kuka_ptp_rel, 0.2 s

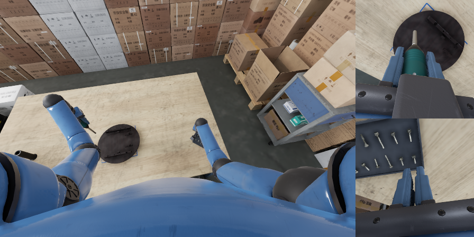R joints -9 12 60 -9 -63 43, 515 -176 47, 18 -11 -98, 51 86 -1, 9. L joints 40 31 72 0 -103 -1, 489 562 265, 1 0 -100, 64 -77 1, 37. Torso joints 844. Base. Camera 97 -1 993, 50 -1 -87, -2 -100 0

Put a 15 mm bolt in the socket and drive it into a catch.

R: PTP_REL {A1 0.08, A2 1.27, A3 -4.23, A4 -0.24, A5 2.94, A6 0.43}
R: GRIP(9.5)
L: GRIP(26.6)
